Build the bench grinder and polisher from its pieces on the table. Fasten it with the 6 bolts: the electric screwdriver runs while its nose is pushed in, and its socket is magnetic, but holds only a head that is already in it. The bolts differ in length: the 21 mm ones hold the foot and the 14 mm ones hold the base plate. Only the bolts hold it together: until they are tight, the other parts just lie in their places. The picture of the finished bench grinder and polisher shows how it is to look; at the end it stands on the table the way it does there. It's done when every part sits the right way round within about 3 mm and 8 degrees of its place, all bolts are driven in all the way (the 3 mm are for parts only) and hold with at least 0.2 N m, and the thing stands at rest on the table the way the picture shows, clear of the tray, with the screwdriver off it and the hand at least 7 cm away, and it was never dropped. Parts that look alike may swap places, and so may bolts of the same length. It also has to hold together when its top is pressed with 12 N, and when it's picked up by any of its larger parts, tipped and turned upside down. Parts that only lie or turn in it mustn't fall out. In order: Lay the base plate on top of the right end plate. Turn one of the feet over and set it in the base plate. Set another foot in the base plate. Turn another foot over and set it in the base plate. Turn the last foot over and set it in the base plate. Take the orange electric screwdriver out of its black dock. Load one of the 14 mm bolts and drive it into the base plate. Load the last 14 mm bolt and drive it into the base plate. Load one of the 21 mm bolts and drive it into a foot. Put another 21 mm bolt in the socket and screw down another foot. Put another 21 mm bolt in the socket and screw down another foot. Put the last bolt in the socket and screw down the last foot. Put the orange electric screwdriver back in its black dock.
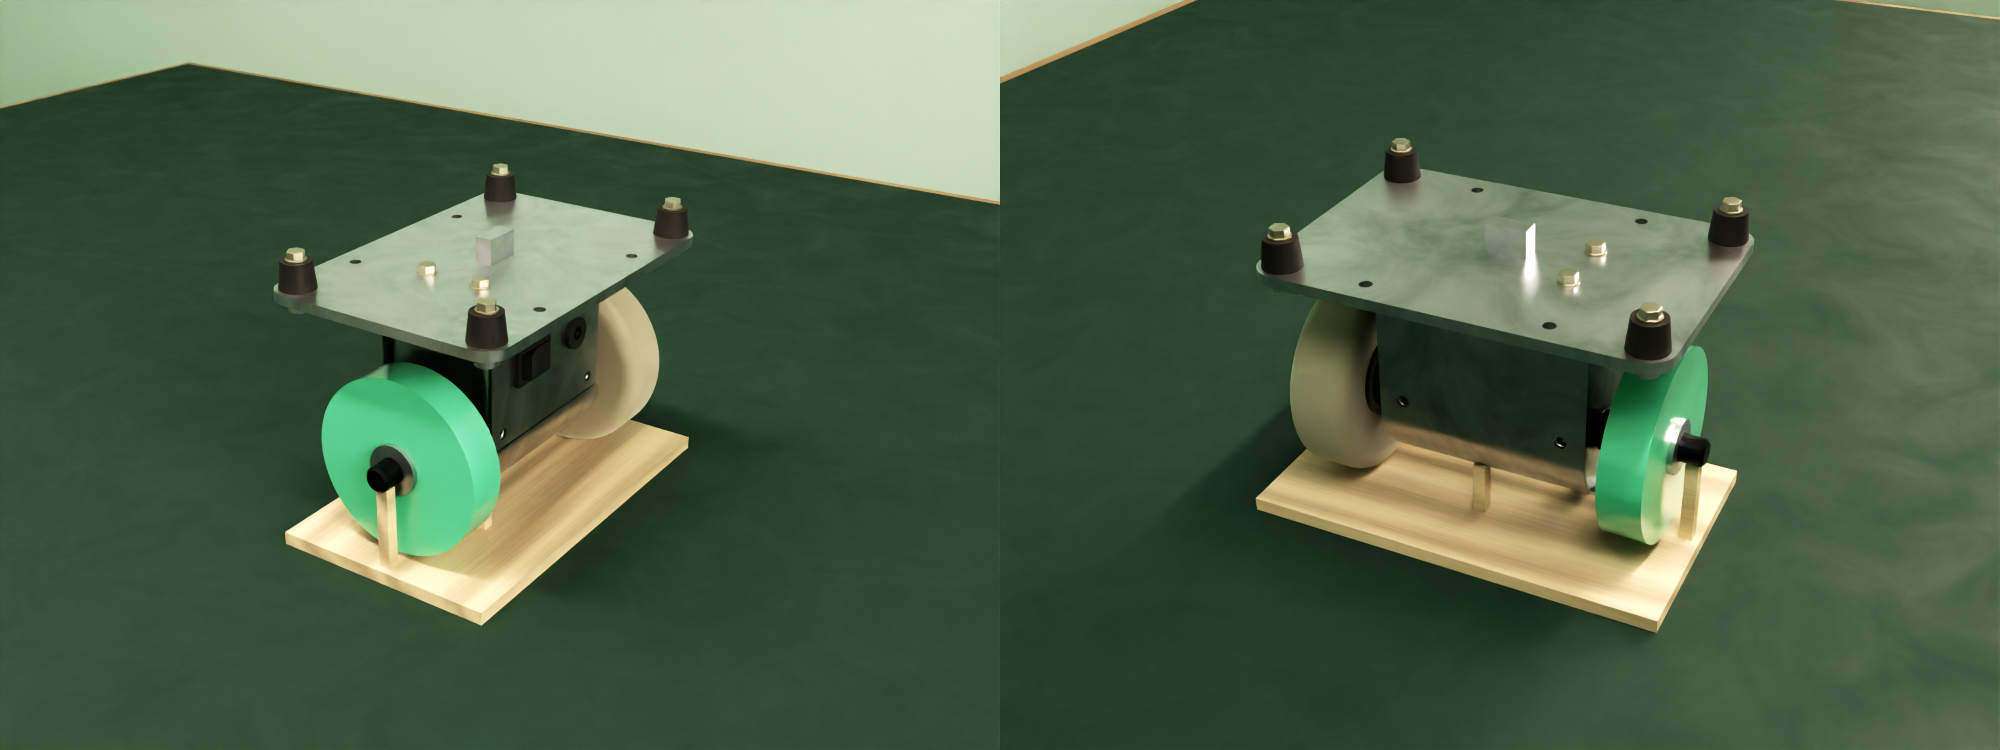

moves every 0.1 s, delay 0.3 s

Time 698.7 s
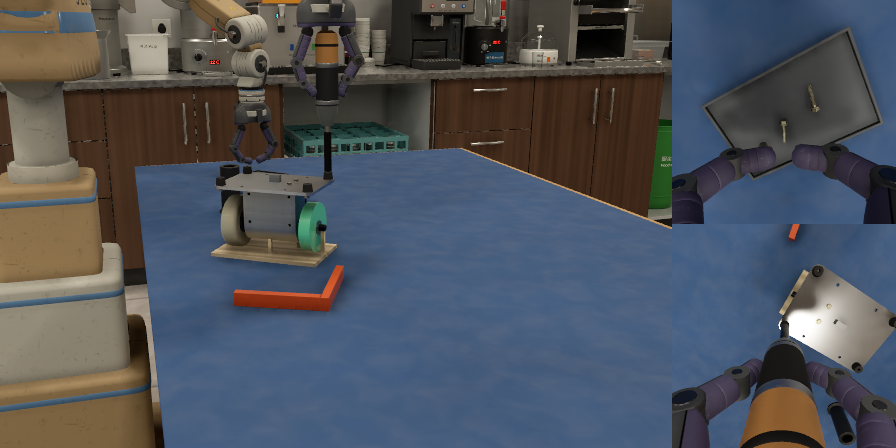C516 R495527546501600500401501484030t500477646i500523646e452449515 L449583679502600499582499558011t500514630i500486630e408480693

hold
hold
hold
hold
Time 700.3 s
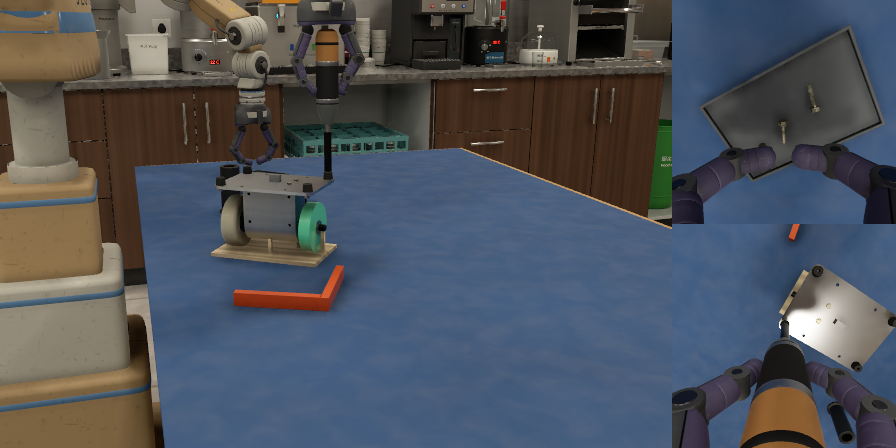C516 R495526546501600500401501484030t500477646i500523646e452449515 L450583679501600499582499557011t500514630i500486631e408481692

R497492501e499494506 L497506501
R497494501 L498502500
R496493502e499494507
R493492507
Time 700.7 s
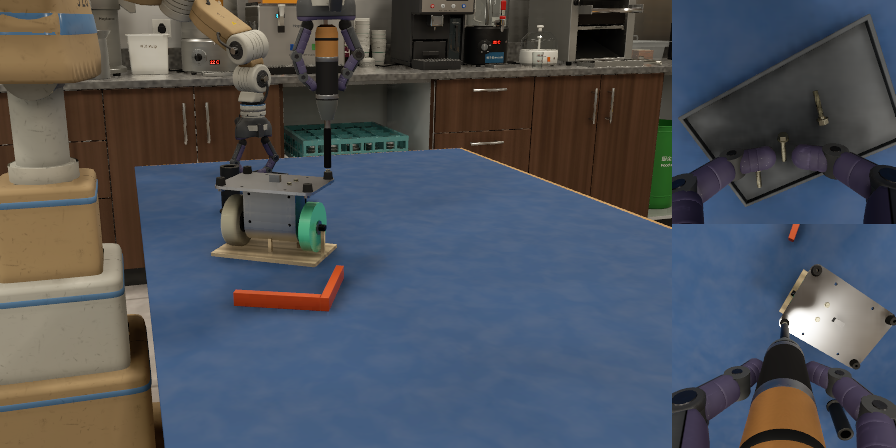C516 R495524546501600500401501484030t500477646i500523646e451446515 L450591679501600499582499557011t500514630i500486630e408487689

R486493517e498490509
R478496526e497486511
R473499533e497487515
R471499535
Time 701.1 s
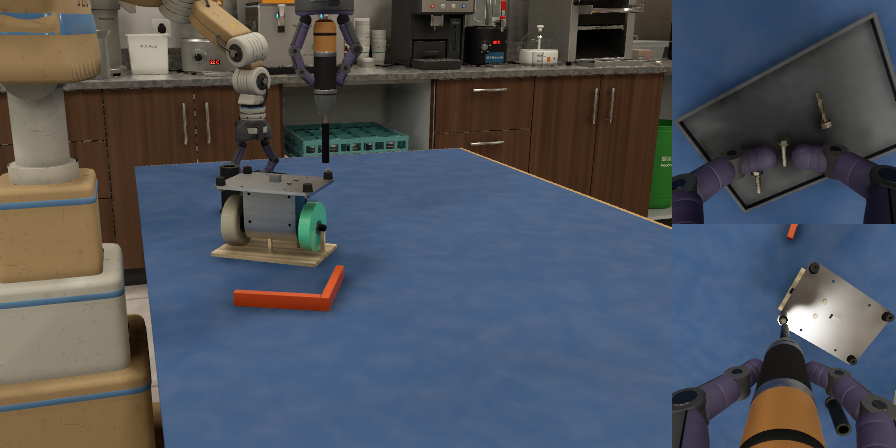C516 R494522547500600500401500484030t500477646i500523646e450443516 L450592679501600499582499557011t500514630i500486631e408487689

R471498536
R471498535
R471499536
R470500537e499497525
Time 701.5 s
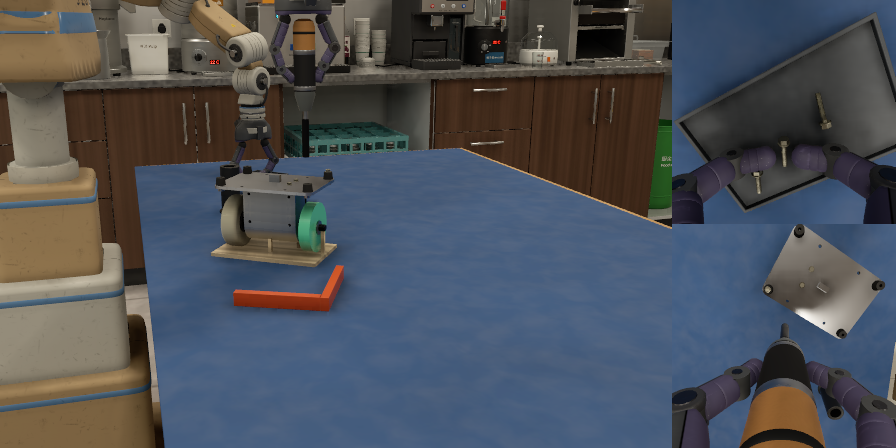C516 R484522560501600500401501484030t500477646i500523646e449438520 L449592679501600499582499557011t500514630i500486630e408487689

R470500534e495492525
R469499533
R472499532501500500500
R473500533
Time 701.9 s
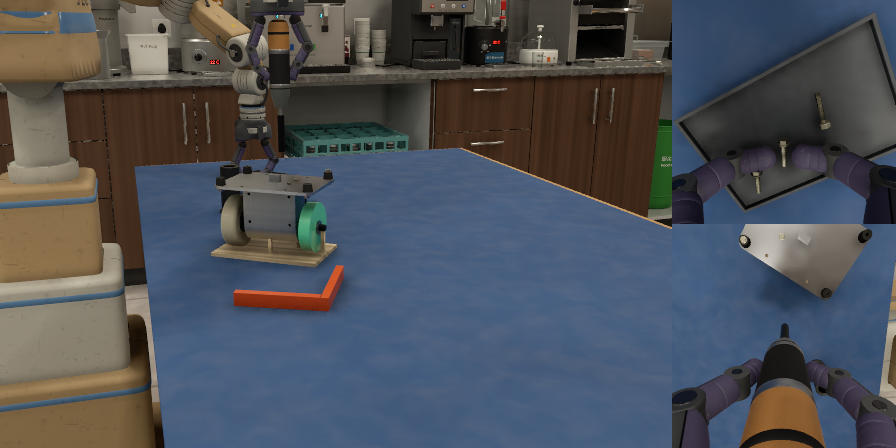C516 R472523575501600500401501484030t500477646i500523646e449437528 L450592679502600499582499558011t500514630i500486631e408487689

R473499534
R471497535
R470497536e490500533
R471497534
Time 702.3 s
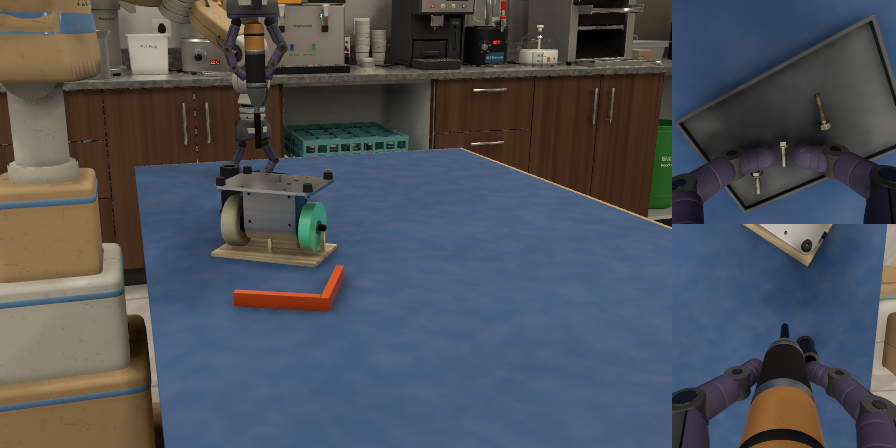C516 R460524590501600500401501484030t500477646i500523646e447436539 L449592679502600499582499557011t500514630i500486631e408487689

R474497531
R479497526
R487498516501500500500
R494498506
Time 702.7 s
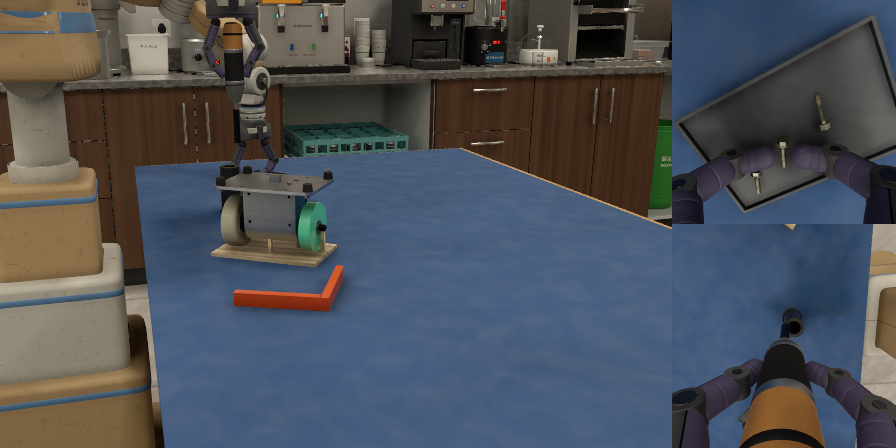C516 R449523605501600500401501484030t500477646i500523646e443436553 L449592679502600499582499558011t500514630i500486631e408487689

hold
hold
hold
hold
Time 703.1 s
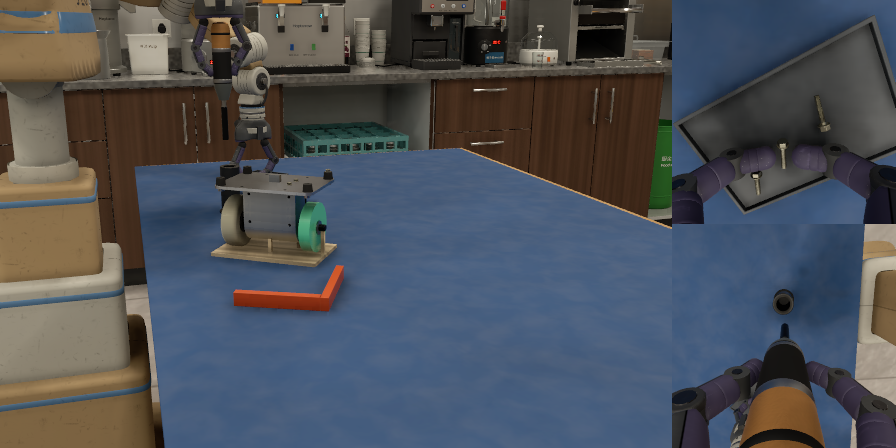C516 R443524613501600500401501484030t500477646i500523646e439437560 L449592679502600499582499557011t500514630i500486630e408487689

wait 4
L498499499
hold
L499499499t500495500i500505500
hold
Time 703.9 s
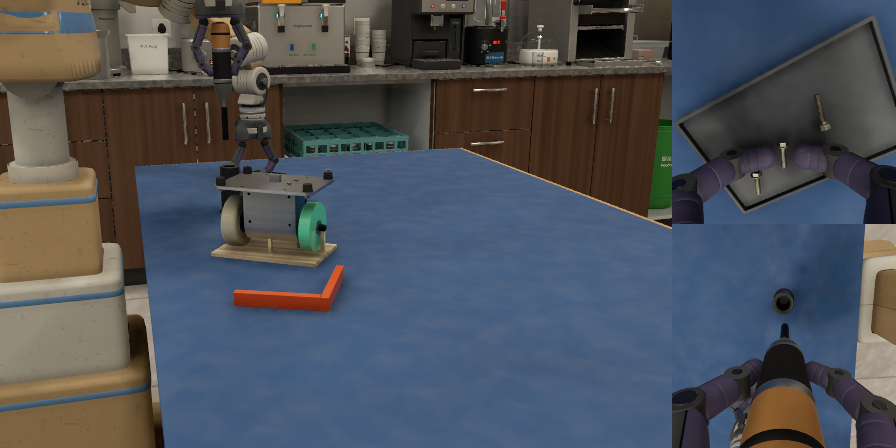C516 R443524613501600501401501484030t500477646i500523646e440437560 L449592679502600499582499557011t500514630i500486630e408487689

Li500505500
Lt500496500i500505500
Li500505500
L498499499t500501500i500501500
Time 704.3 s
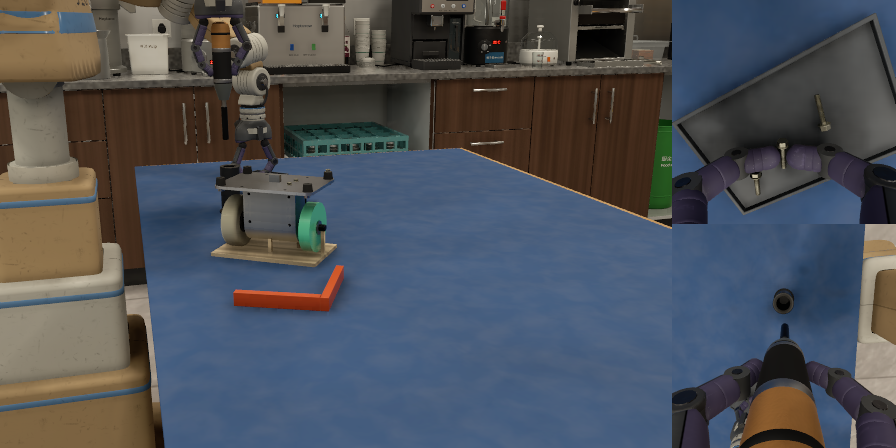C516 R443524613501600501401501484030t500477646i500523646e440437560 L450593679502600499582499557003t500510630i500490631e408488688

Lt500499498i500504497
Li500505496
Lt500497498i500505497
Li500504498
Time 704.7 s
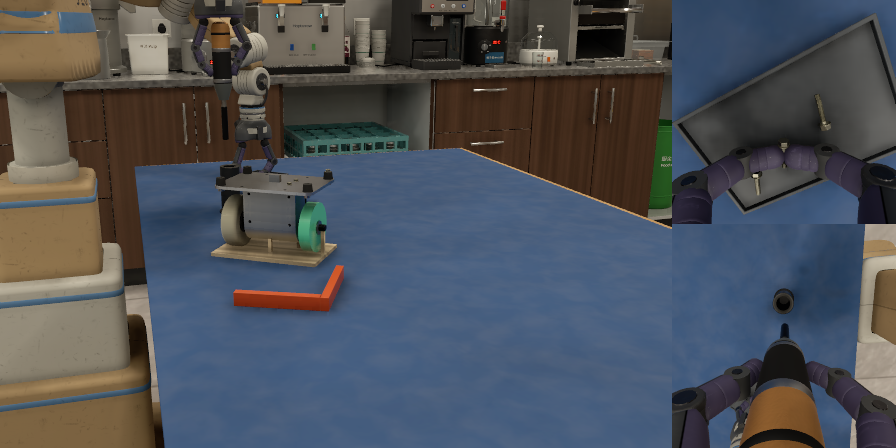C516 R443523613501600501401501484030t500477646i500523646e440437560 L449593679502600499582499557000t500509630i500493631e408488688

hold
hold
hold
hold
